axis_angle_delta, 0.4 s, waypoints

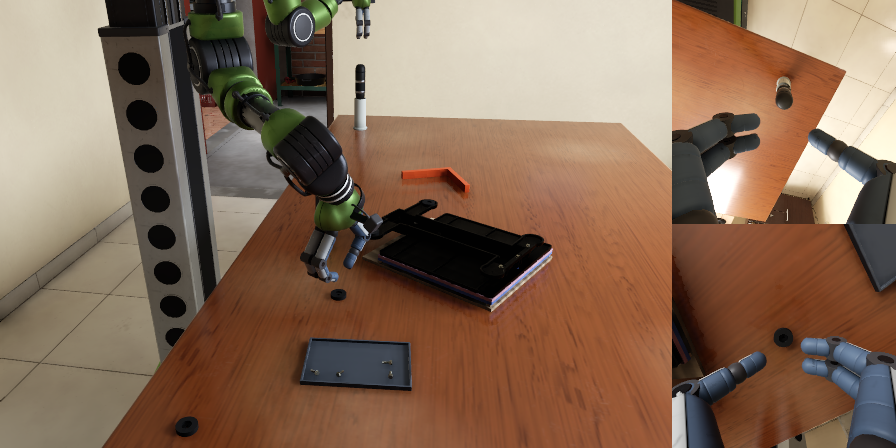R 283 -439 44, -3 -3 -100, -64 -77 4, 34, tips 0 -26 130, 12 25 131, -12 25 131. L 344 604 292, 0 0 -100, -9 100 0, 47, tips 0 33 129, 12 -31 130, -12 -31 130. Base. Camera 302 -1240 511, -2 90 -42, 100 2 -2

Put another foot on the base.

right position: 0.1 0.0 -4.4; gripper: 3.4; thumb: 0.0 0.0 0.0; index: 0.0 0.0 0.0; middle: 0.0 0.0 0.0
left position: 0.0 0.0 0.0; gripper: 4.7; thumb: 0.0 0.0 0.0; index: 0.0 0.0 0.0; middle: 0.0 0.0 0.0
base: 0.0 0.0 0.0
